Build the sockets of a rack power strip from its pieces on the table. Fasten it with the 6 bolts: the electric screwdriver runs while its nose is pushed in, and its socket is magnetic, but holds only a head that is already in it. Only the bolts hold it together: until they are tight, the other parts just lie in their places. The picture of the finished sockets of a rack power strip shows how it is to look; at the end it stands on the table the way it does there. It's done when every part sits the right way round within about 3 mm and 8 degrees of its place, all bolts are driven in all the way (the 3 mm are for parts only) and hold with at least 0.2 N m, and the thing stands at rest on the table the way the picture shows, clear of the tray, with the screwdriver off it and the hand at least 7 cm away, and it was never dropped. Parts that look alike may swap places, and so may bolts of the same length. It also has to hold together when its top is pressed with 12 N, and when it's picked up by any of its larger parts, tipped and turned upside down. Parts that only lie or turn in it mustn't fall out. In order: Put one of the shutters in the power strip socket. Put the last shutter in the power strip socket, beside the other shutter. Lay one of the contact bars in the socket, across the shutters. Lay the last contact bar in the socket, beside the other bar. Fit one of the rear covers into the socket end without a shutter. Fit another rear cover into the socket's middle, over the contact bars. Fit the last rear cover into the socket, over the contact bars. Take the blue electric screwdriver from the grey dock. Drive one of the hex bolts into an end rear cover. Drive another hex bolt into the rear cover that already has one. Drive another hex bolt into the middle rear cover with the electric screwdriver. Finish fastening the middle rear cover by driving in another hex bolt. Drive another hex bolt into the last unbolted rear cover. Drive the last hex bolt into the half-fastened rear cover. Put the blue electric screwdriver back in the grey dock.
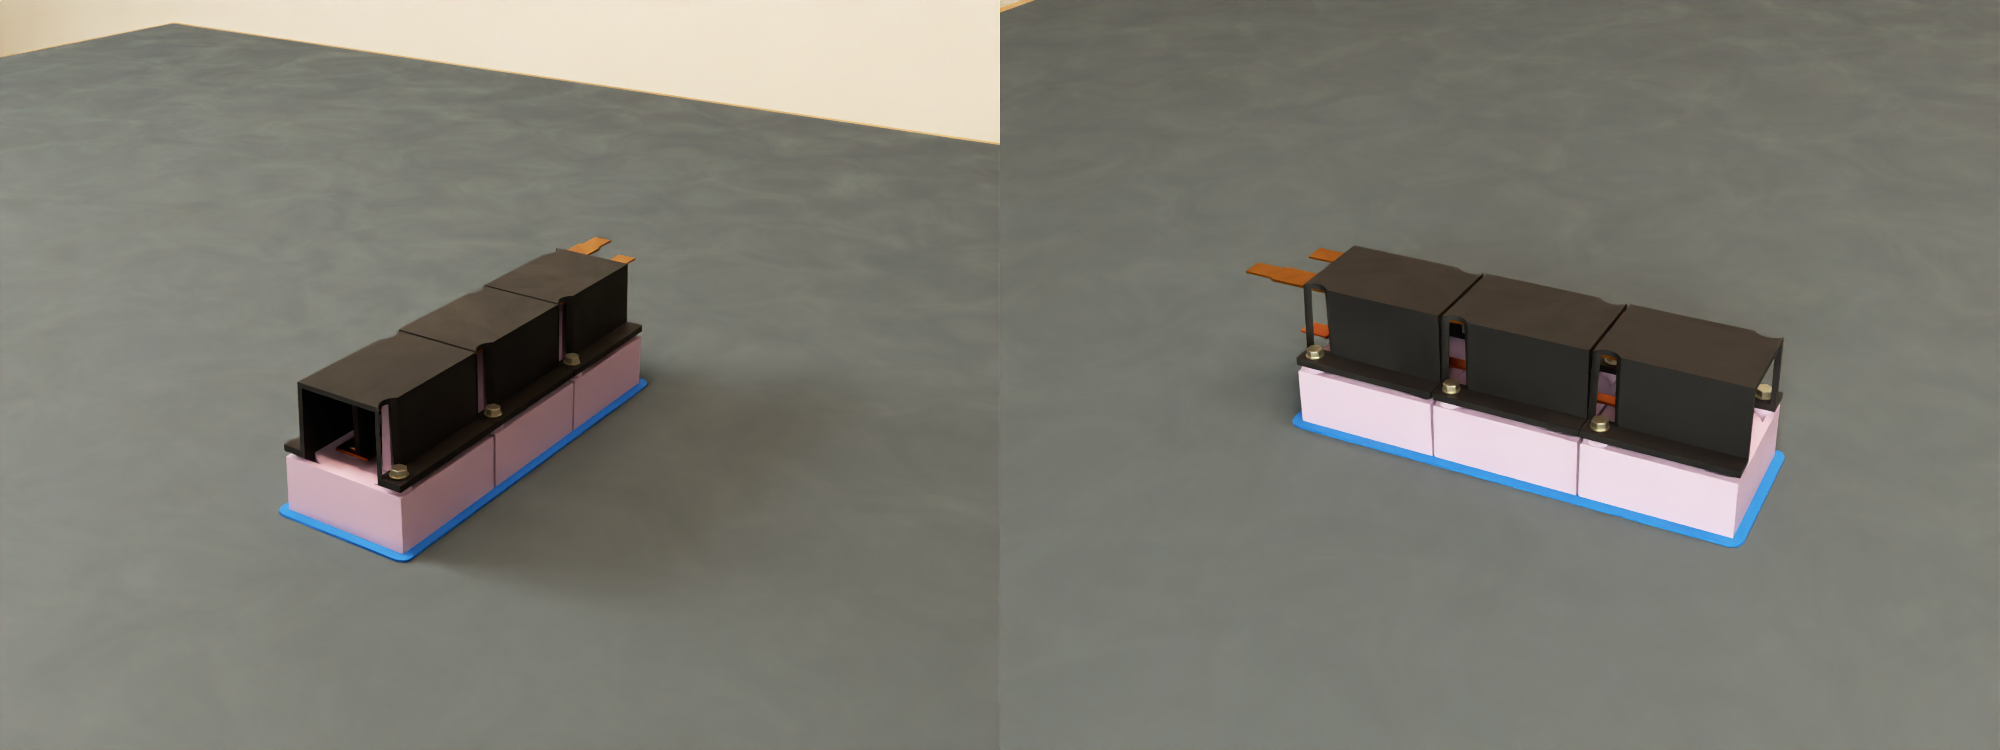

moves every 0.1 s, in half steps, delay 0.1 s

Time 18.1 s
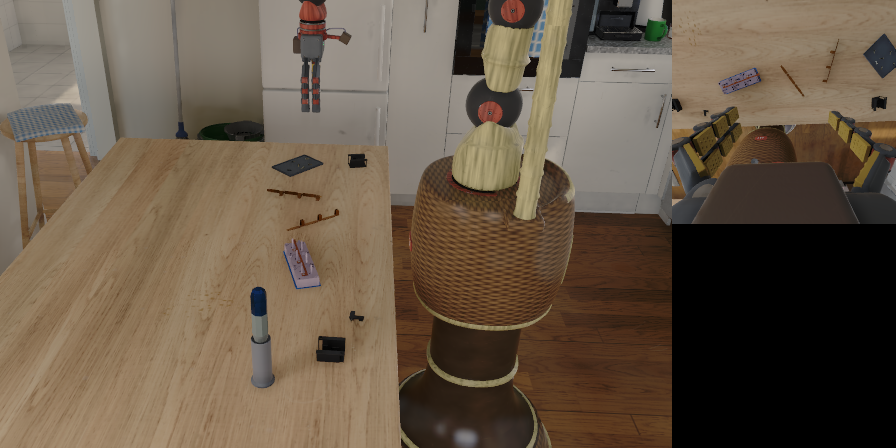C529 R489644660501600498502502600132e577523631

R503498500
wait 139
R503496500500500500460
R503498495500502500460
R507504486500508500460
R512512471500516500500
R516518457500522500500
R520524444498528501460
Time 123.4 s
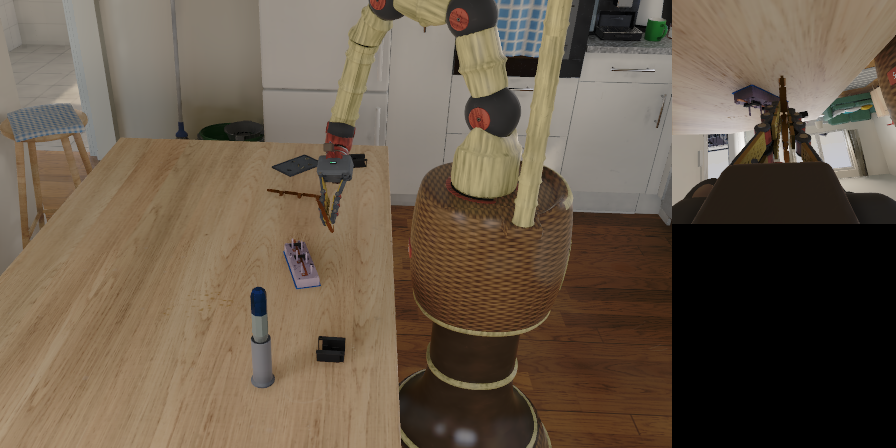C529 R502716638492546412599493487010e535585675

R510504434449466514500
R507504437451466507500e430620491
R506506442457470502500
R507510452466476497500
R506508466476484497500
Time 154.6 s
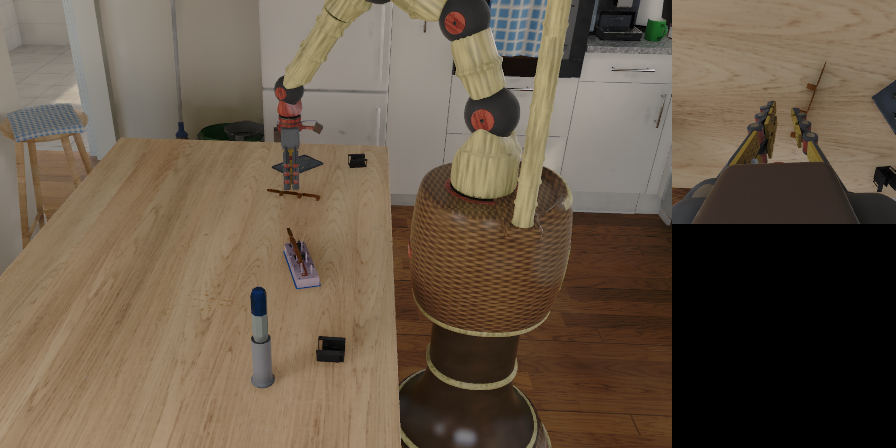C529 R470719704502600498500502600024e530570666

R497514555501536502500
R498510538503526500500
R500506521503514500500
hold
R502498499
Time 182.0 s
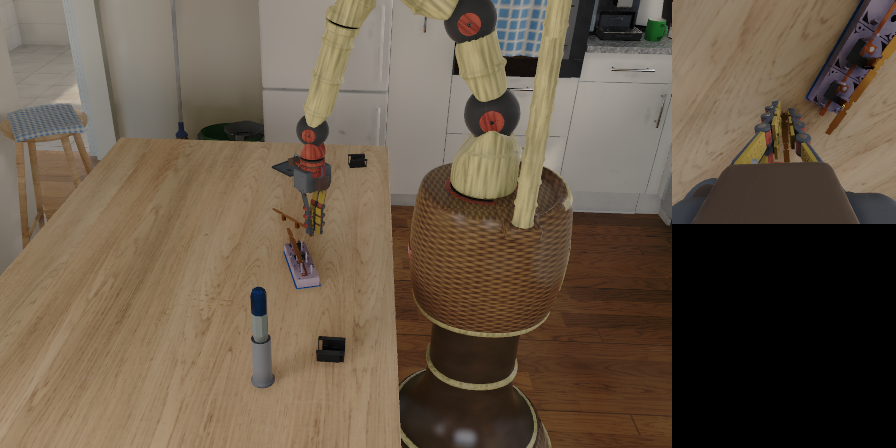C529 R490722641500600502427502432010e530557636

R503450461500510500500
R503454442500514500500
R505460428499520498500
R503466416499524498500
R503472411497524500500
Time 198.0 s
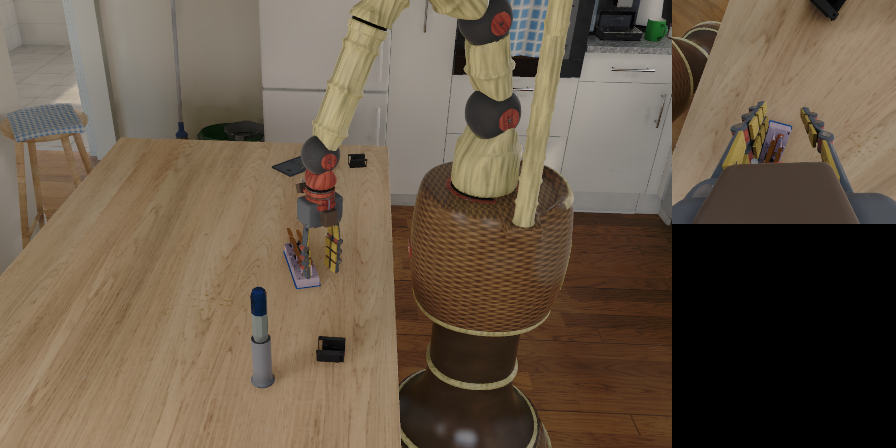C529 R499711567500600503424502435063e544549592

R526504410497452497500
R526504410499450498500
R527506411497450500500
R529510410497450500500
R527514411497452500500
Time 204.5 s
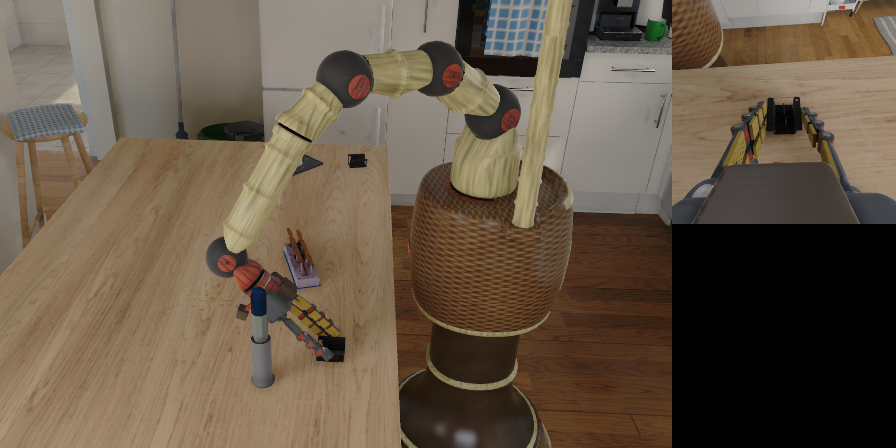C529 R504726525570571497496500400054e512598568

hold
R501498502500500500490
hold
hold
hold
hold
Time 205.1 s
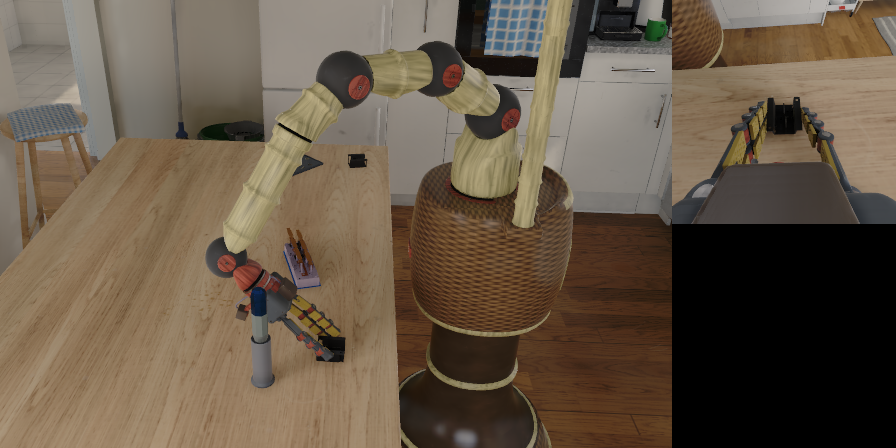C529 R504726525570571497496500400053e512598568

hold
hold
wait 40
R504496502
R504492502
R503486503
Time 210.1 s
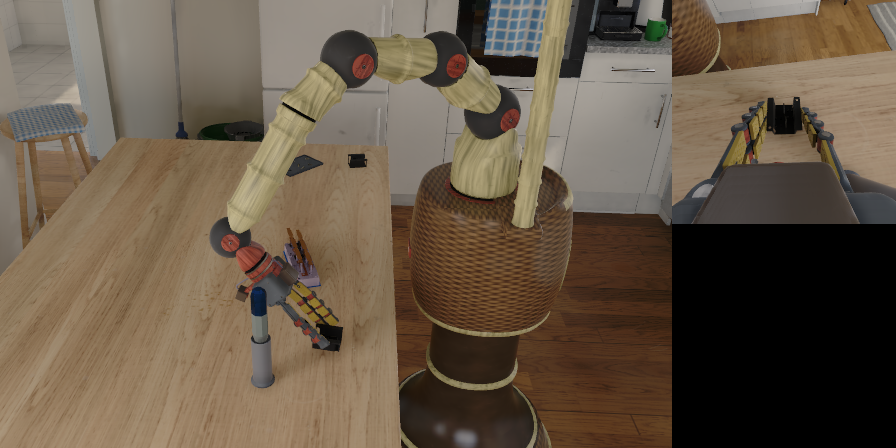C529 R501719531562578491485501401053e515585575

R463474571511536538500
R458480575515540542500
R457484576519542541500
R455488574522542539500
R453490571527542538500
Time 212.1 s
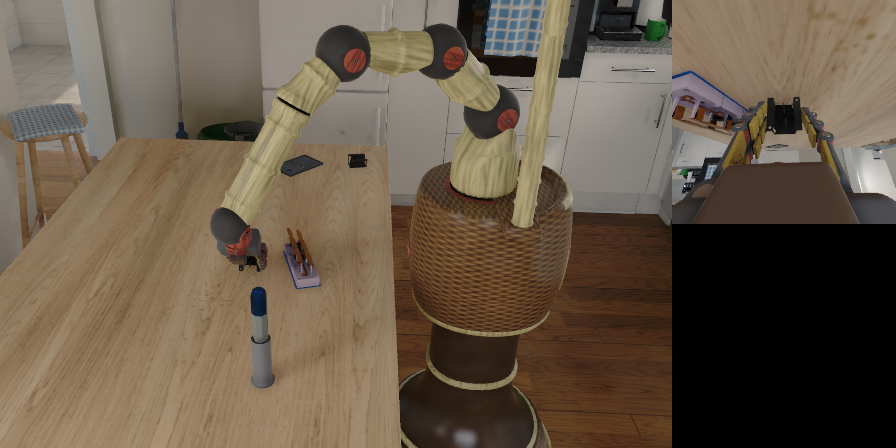C529 R451725599504571571400502503053e510591581

R500506503
R500500500501500502500
R501500502
hold
hold
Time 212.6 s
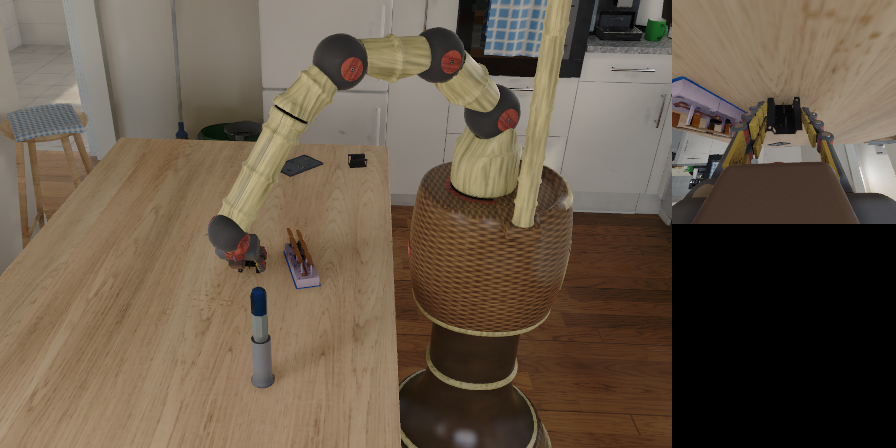C529 R451726600504570572400501504053e510593580

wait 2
R503498500
R503500500
R503502500
R501502502
R501502502
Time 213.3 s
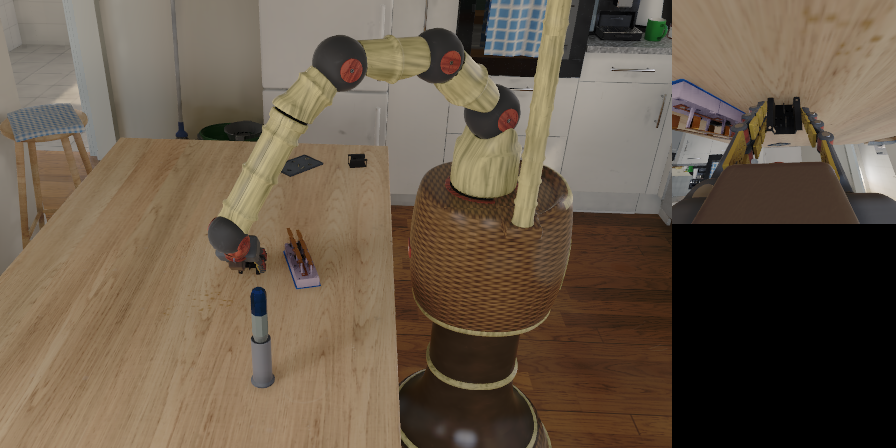C529 R451727599504570572400502504053e509594580

R501496502
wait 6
R501496502500500500515
R501496502500500500512
hold
hold
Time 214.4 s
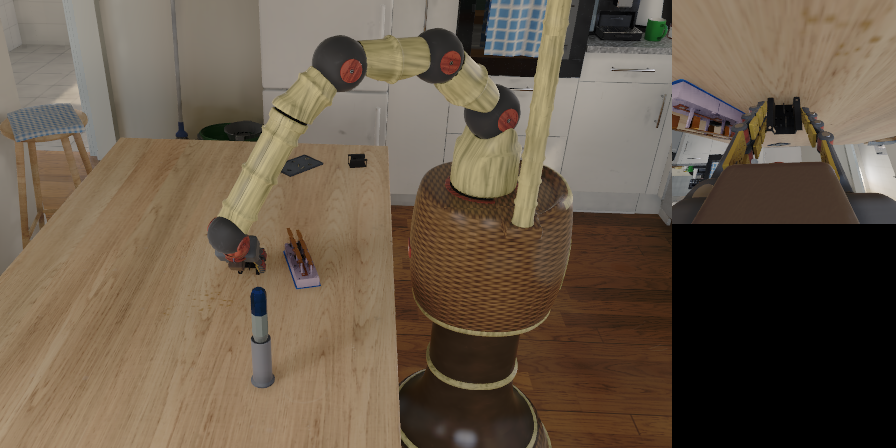C529 R451727599504570572400502504053e509594580

hold
hold
hold
hold
R503496500500500500504
R503490497
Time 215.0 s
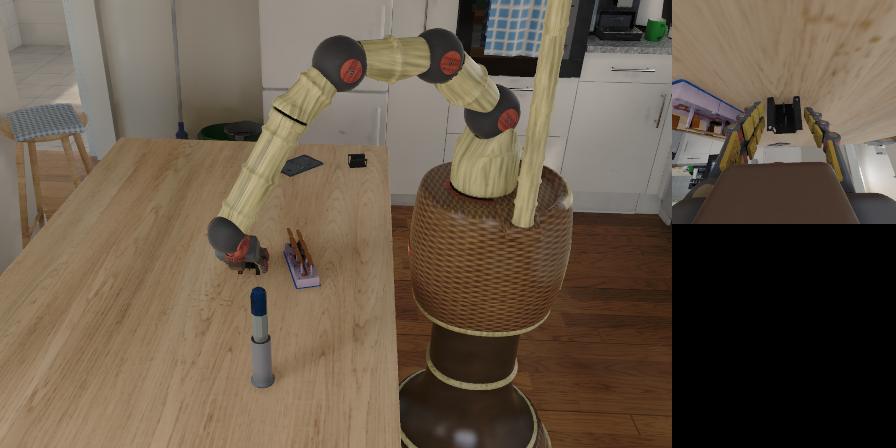C529 R451727599504570572400502504065e509594580

R504484492
R504476486
R503476485
R501478486
R501482492
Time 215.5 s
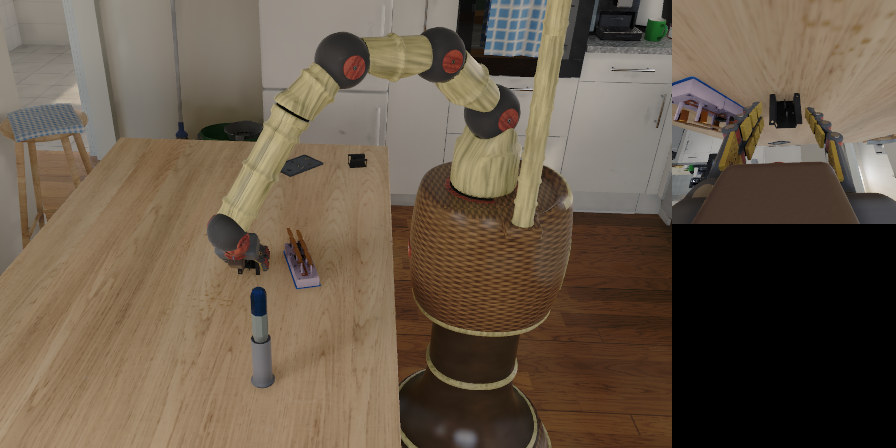C529 R452723596504570572400502503069e511591578

hold
hold
hold
hold
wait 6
R503494503497500500503
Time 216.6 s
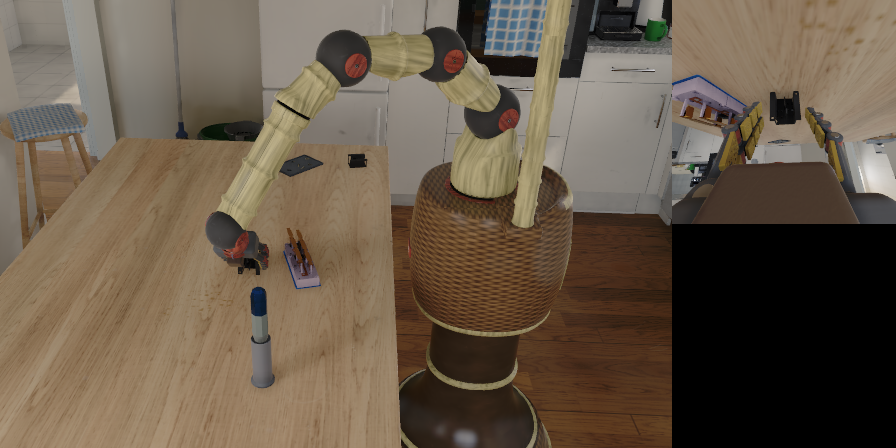C529 R451722595504570572400502504069e511591578

R504490505490500501503
R502486509483500501503
R503482516472500500503
R501480520460500502503
R502476524450500500495
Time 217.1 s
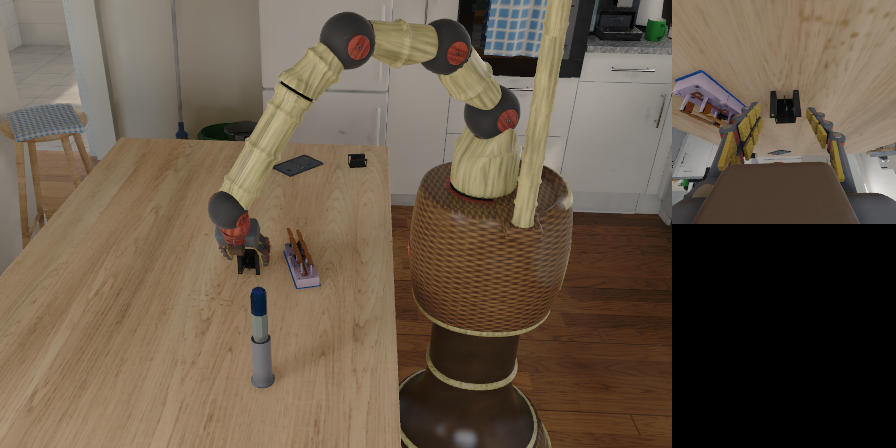C529 R451719597503583556400501503072e514579587

R504474526445500500500
R502474527443500501500
R502478527442500502500
R502482527440500501500
R499484527443500501500
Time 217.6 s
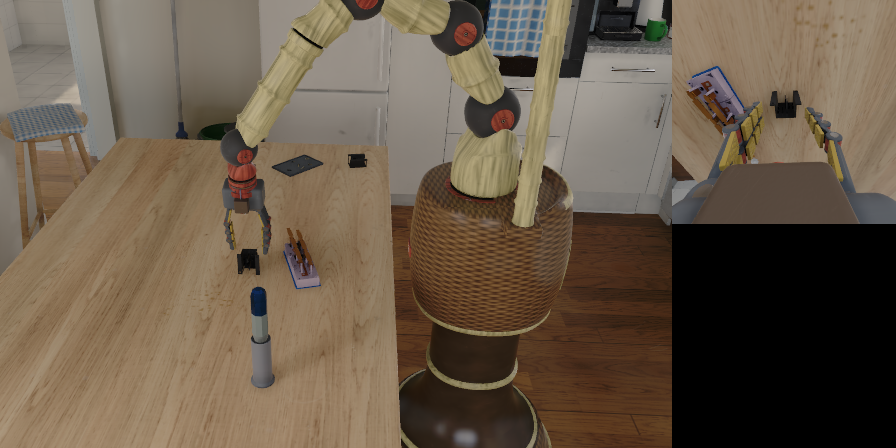C529 R452713603502600508400502502068e520563611

R501488526449500501500
R501490520459500501500
R500492513470500502500
R499494508480500501500
hold
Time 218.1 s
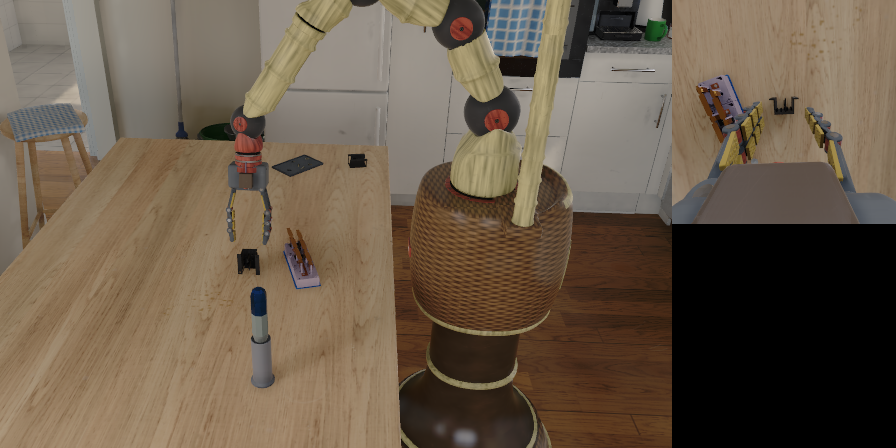C529 R451711608501597476400501502068e520562625

hold
hold
R503496500
hold
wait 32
R503498503497500500492
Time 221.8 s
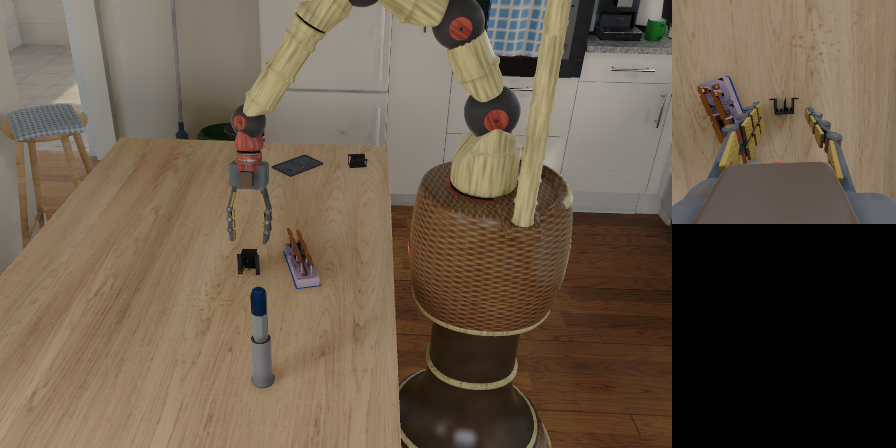C529 R451711608501597475400501502068e520562626

R504500505490500501500
R504504507480500501500
R502508512469500500500
R502512514459500501500
R501516517452502502500
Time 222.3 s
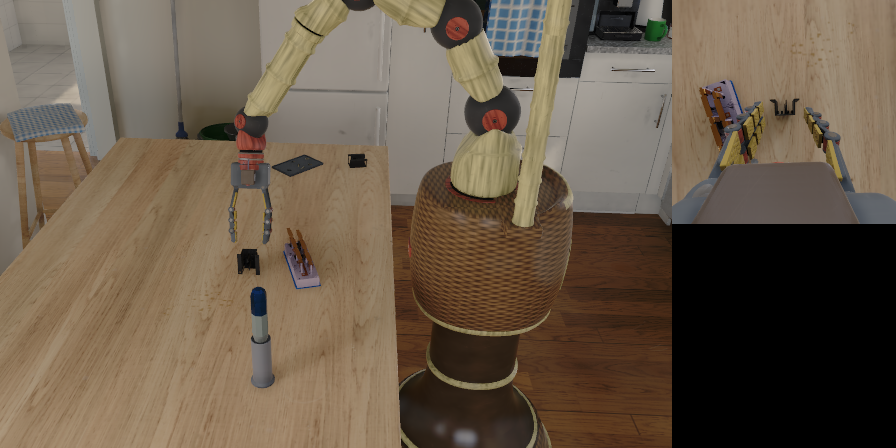C529 R452713609501589455400502501060e517568634

R501516517447502503500
R503518516444500502500
R503518513447500503500
R504520507453502503500
R503520500464502504492
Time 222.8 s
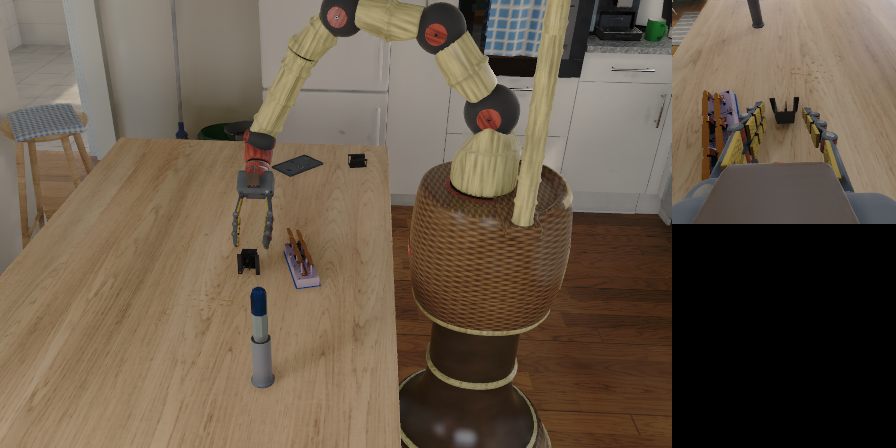C529 R452718613500560420400501502060e509589652

R505522493477502504500
R502520487488502502500
R503518485494500500500
R501514486
R502510490
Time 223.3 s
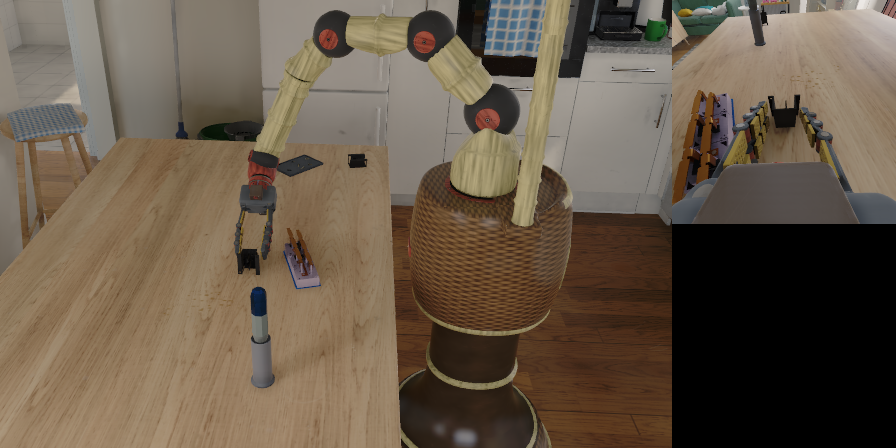C529 R452724610499550414400501502052e506599655

R500504494501502502479
hold
R502498499500500500500
hold
hold
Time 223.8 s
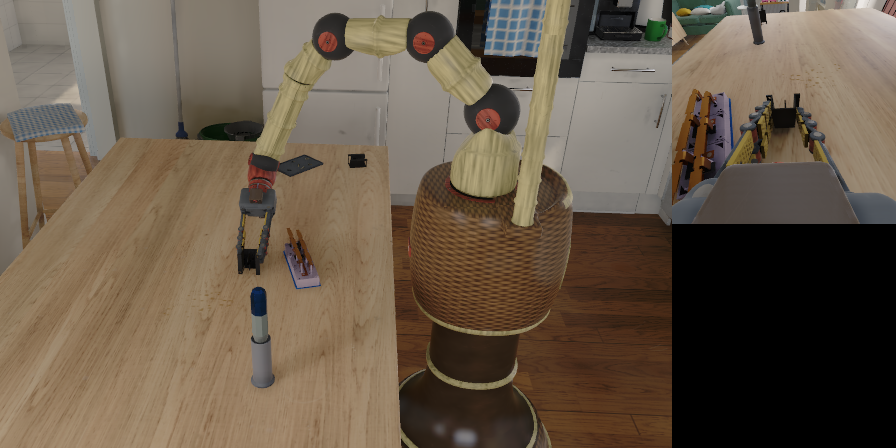C529 R452725610498550414400501502037e505600655

hold
R503498500500500500490
hold
hold
hold
hold
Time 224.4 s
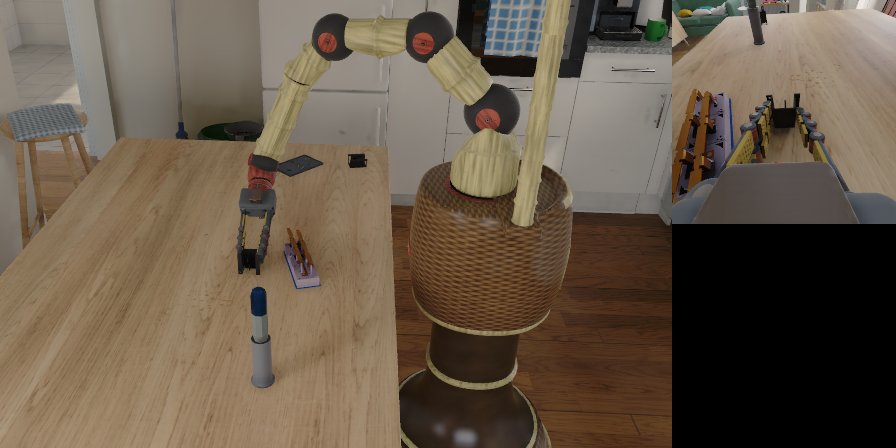C529 R452725610498550414400501502037e505600655

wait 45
R502496499
R502490499
R503482500
R503470500503500500500
R504462499506498500500
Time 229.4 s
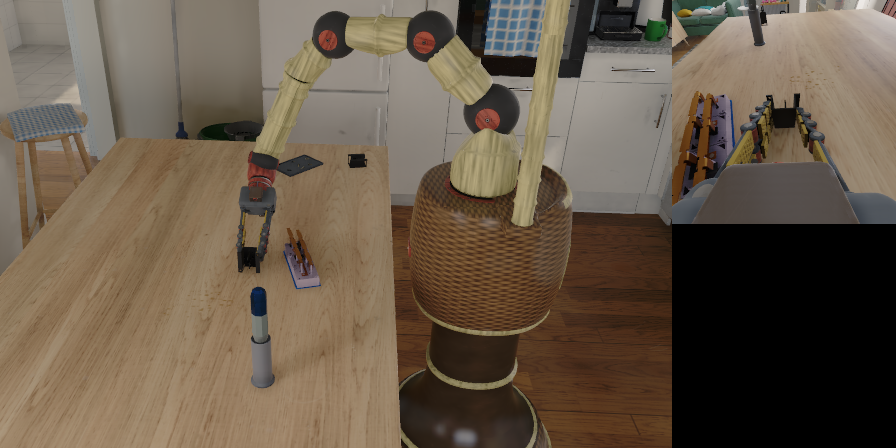C529 R452722610498551414400501502037e506597654

R505456496514496501500
R508458494524494501500
R511464491536492499500
R514472488547490500500
R515476487555490500500
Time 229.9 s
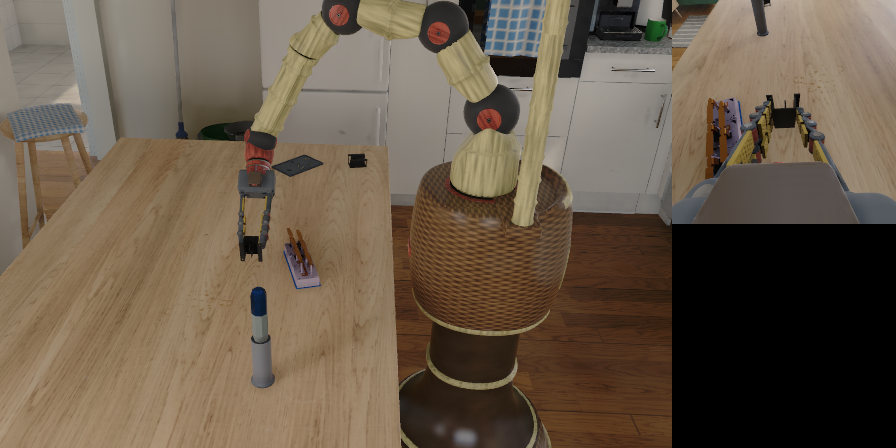C529 R454713608502571430400500497037e513578645

R517478486558488501500
R520482486559488502500
R520484486558488503500
R520486483559488505500
R517486483560488507500
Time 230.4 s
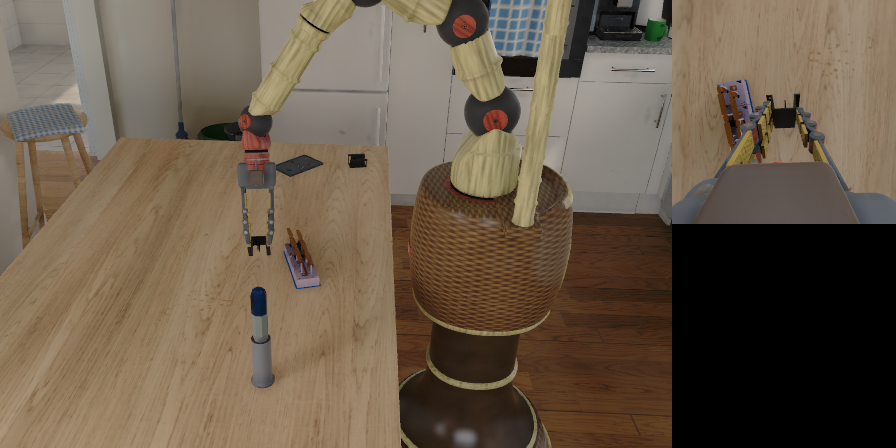C529 R459710604505597476401501487037e523560624

R520488483559488508500
R523488483557490509500
R523492483559490511500
R521496485557490512500
R517500489552490511500
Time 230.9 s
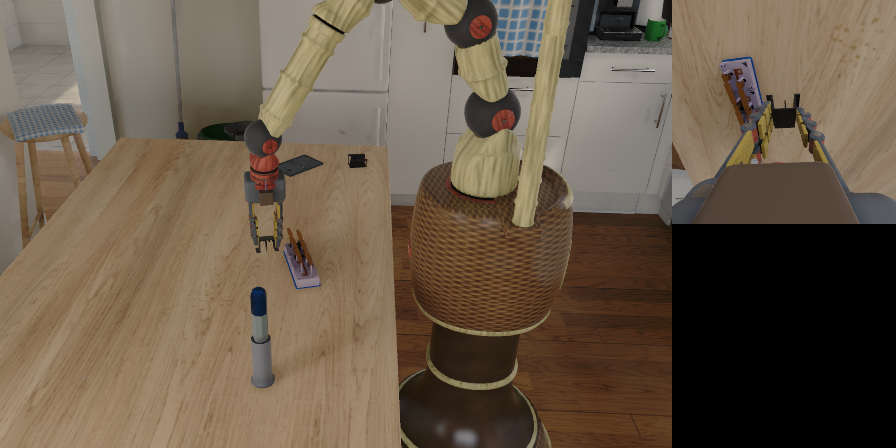C529 R465709599495595532403502477037e530557602

R513500494543492511500
R512500498531494508500
R508500501518496506500
R507498502
hold
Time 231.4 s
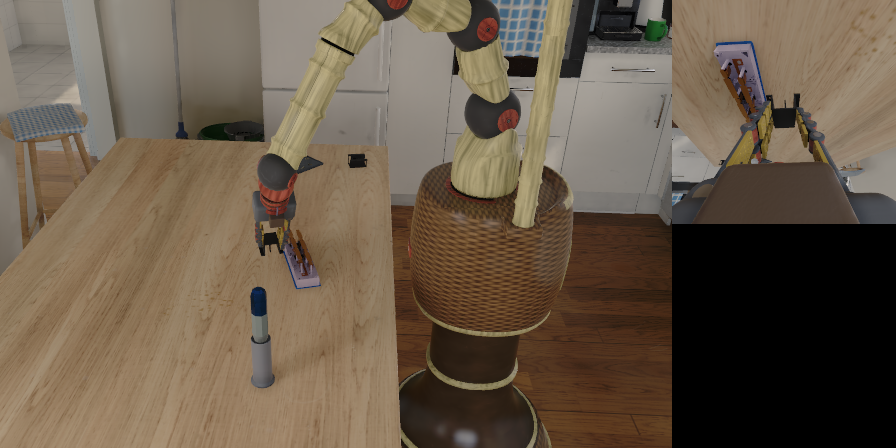C529 R466709599488586549404502474037e531562592

R501496502500500500500
R501498502
hold
hold
hold
hold
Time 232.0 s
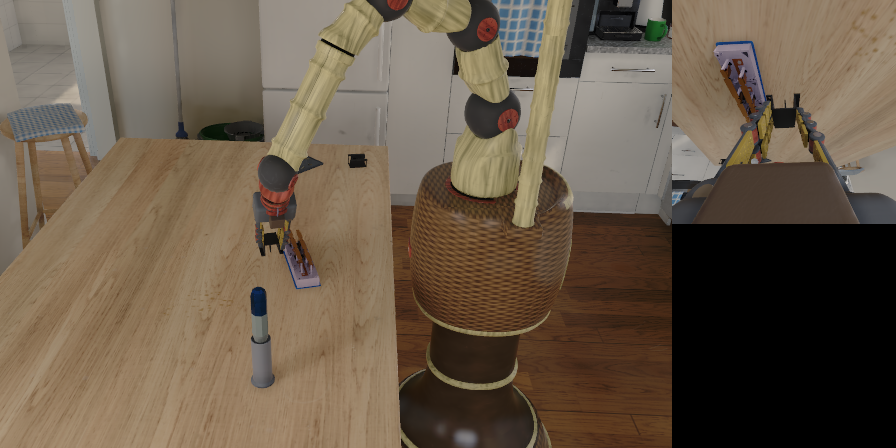C529 R466710599488586549404502474037e531562592

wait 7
R510496499502500499500
R517496496500500497500
R531496490500500494500
R542496488499500490500
R554498483500500487500
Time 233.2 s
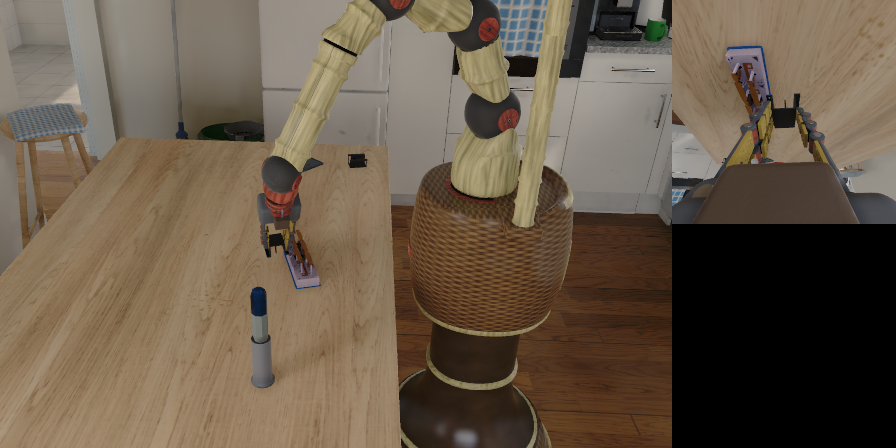C529 R472710597492586550404506474037e532561591

R558500482500500487500
R557502483500500487500
R548502486500500487500
R535500492
R523500496500502494500
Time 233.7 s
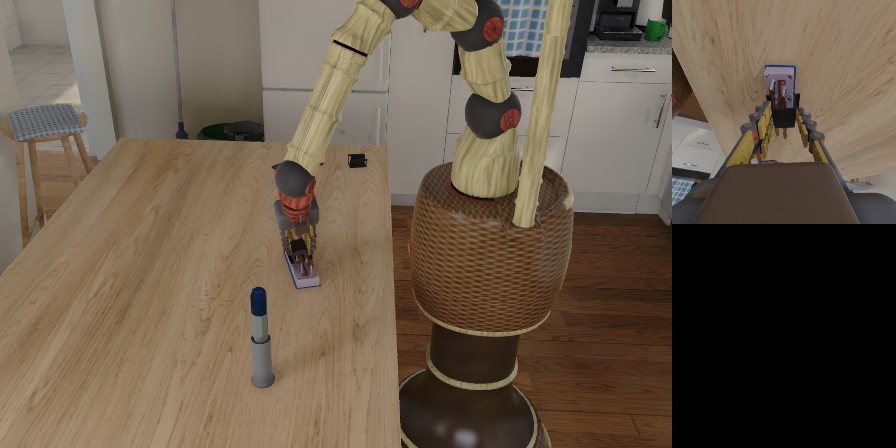C529 R485710592500587550405516473037e535560588

R513498500
hold
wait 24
R503500500
R502502499498498501500
R502504499
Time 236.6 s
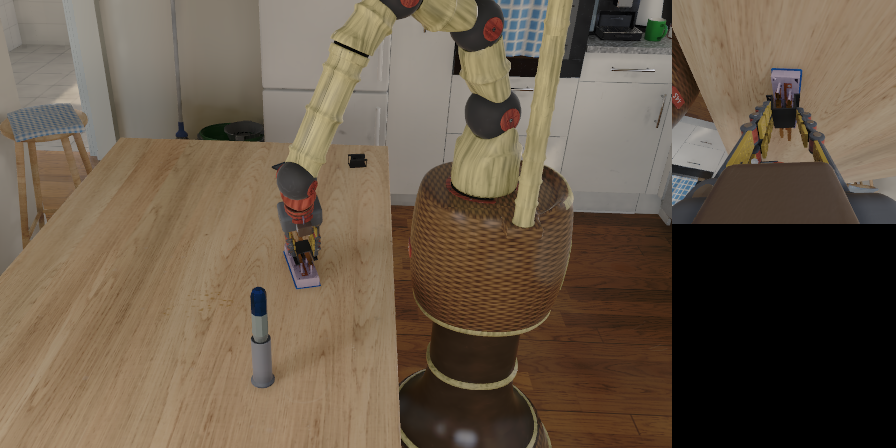C529 R486711591501587550405517474037e535560587

R503506500
R503506503
R503504503
hold
R504498502
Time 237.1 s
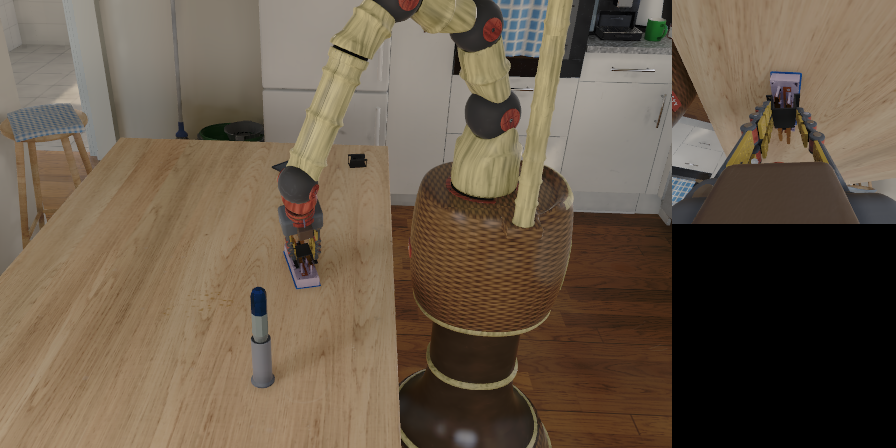C529 R486713591501587550405517473037e534561587

hold
R506498500
hold
hold
R503496503
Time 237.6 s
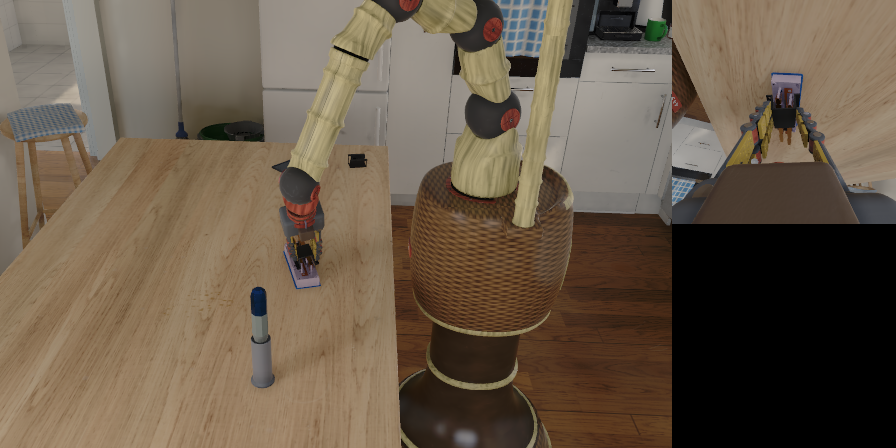C529 R487713591501587550405517473037e535561586

hold
hold
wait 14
R501498502
R503506503501500504500
R505516503501500510500
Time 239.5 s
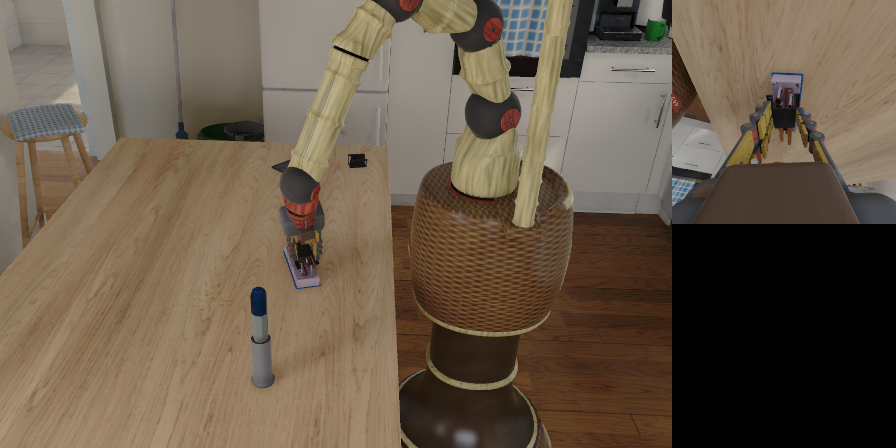C529 R487714592500587550405516473037e534562586

R508520501500500516500
R510516499500500521500
R508508501500500518500
R505502503500500513500
hold
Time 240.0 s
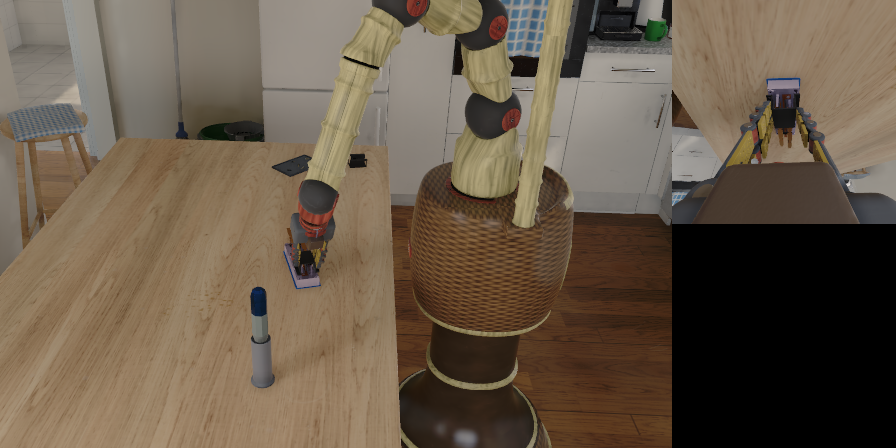C529 R488718592488586550404502473037e538563584

hold
hold
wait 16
R503498503
R504500502
R504500502
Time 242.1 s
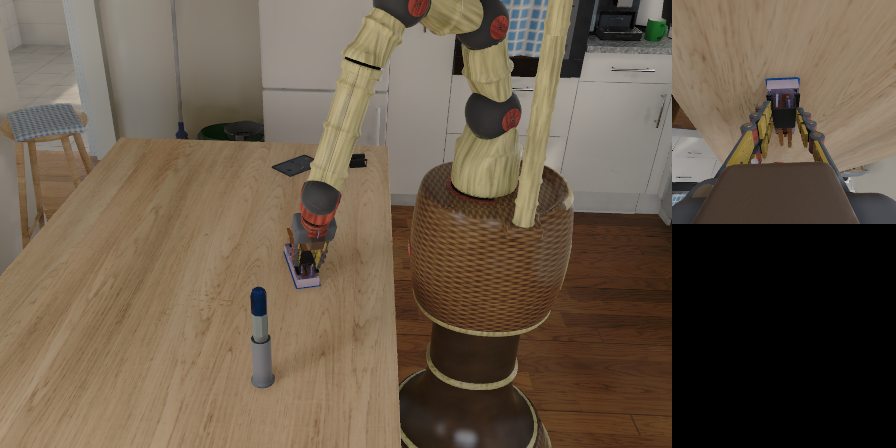C529 R488718592487585550404502474037e538564584

hold
R501500502
R501502502
R501502502
R501500502
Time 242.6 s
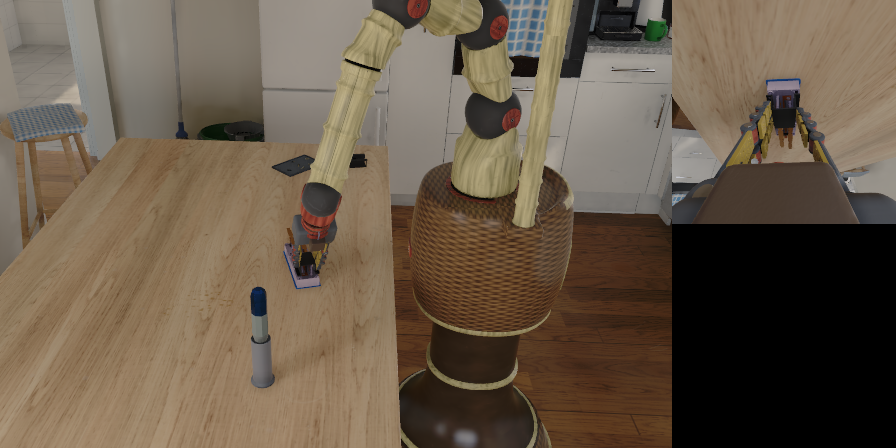C529 R489719592487585551404502474037e537564584

R501502502
R501496502
hold
hold
R503498503
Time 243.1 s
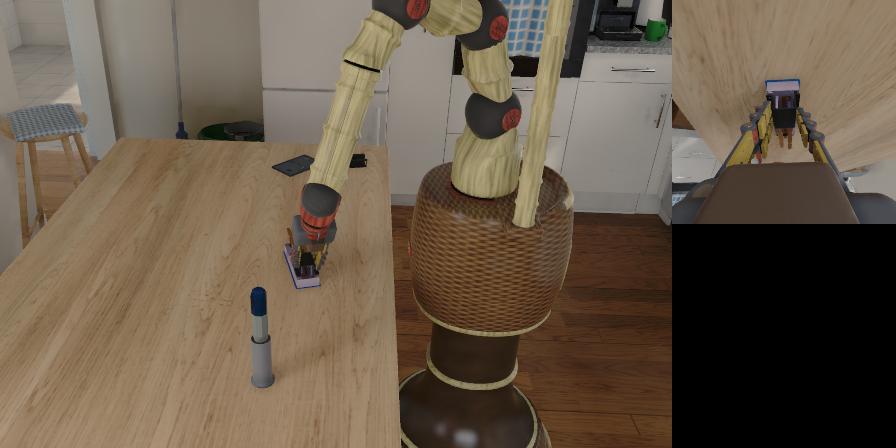C529 R488719592487585550404502473037e537564584

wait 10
R501496502500500500515
R501496502500500500504
hold
R504498502
R507500502
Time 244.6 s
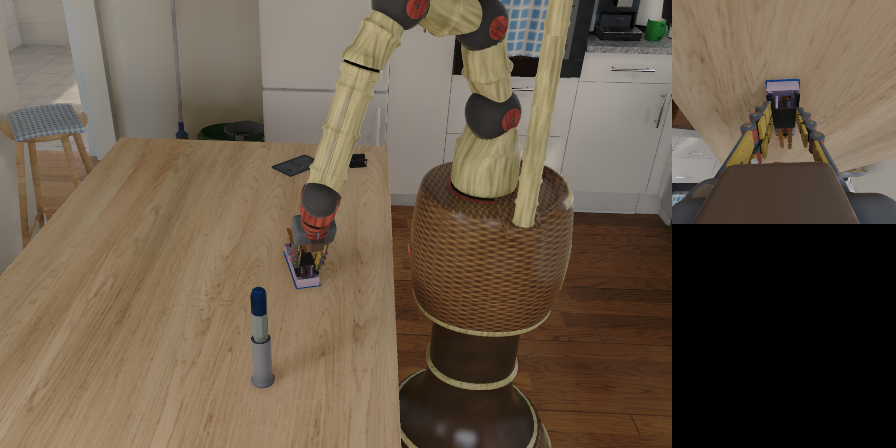C529 R488719592488585551404502474041e537564584

R505500503
hold
R498498501
R494496500
R496496498
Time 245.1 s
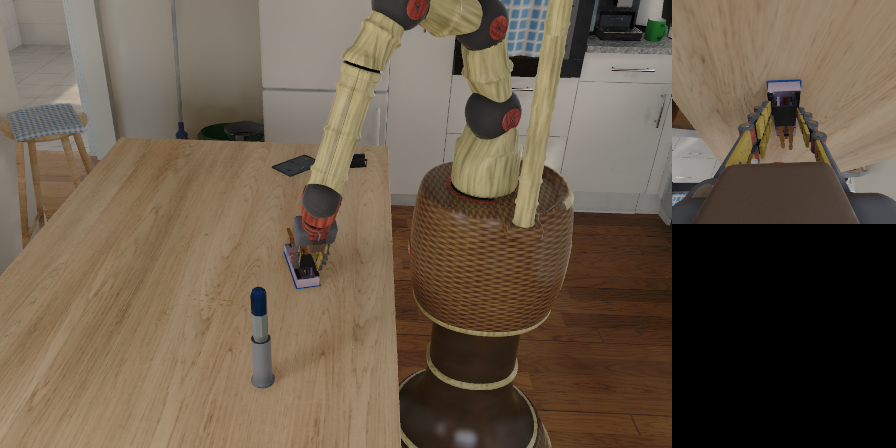C529 R488720592488585551404502473041e537565584

R500496497
R506498500
R508498504
R508498506
hold
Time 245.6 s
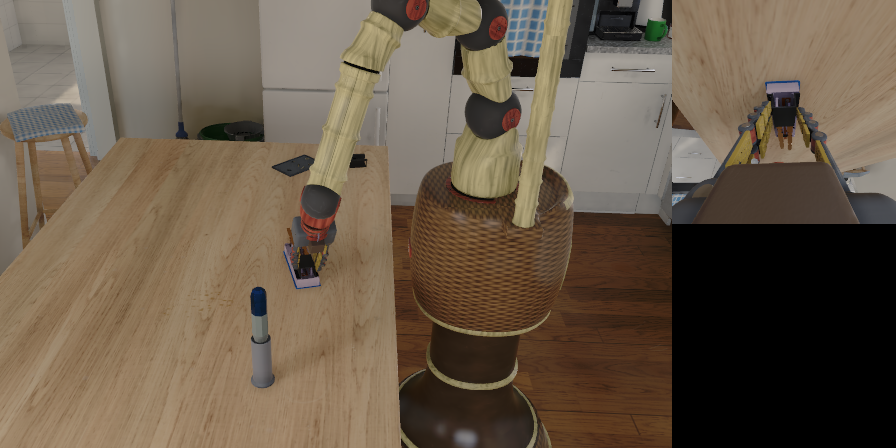C529 R489720591488585551404502474041e537565584

R500498503
R496498501
R497498500
hold
hold
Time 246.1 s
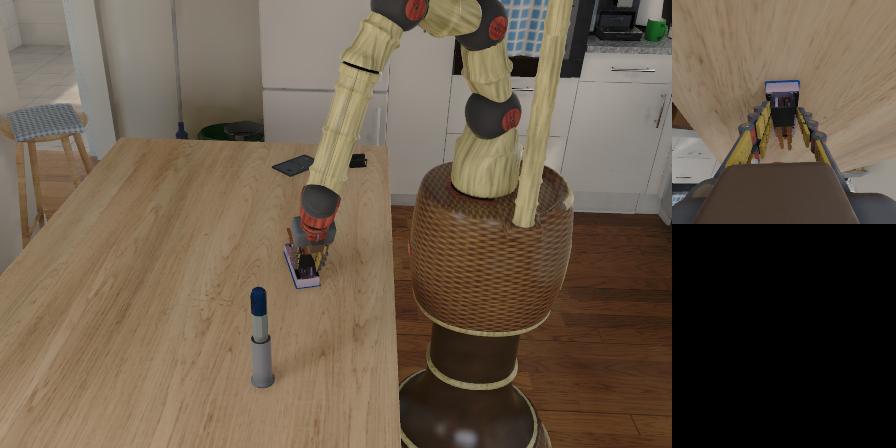C529 R488720591488585551404502474041e537565584

R504496502
hold
hold
R503496503500500500495
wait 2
R501498502500500500505
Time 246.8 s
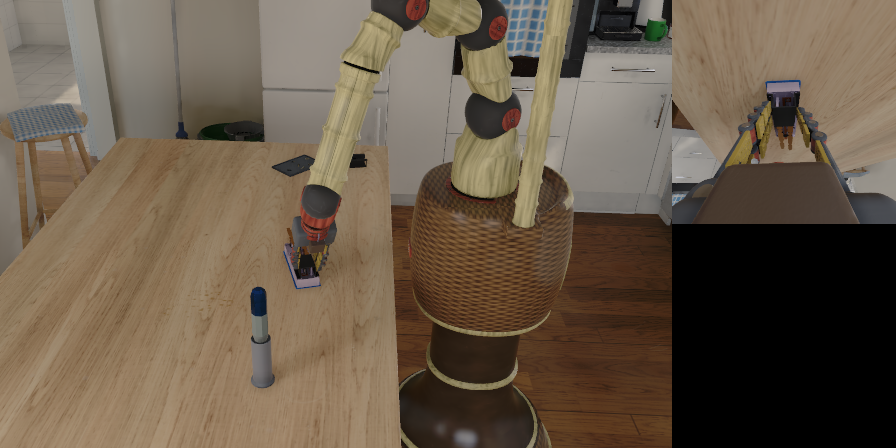C529 R488720592488585551404502474040e537565584

hold
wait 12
R501498502498500501514
R501498502498500501503
R504498502
hold
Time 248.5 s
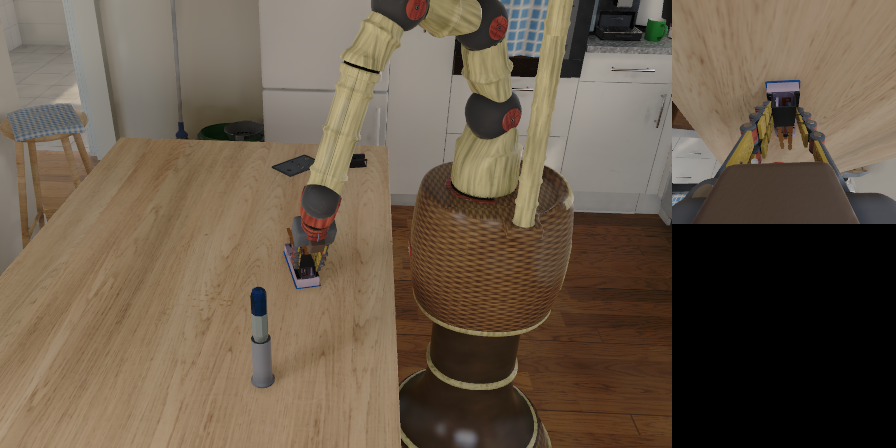C529 R488720592487585550404501474044e537565584

R505496503
hold
R504496505
R500496503
R496496501
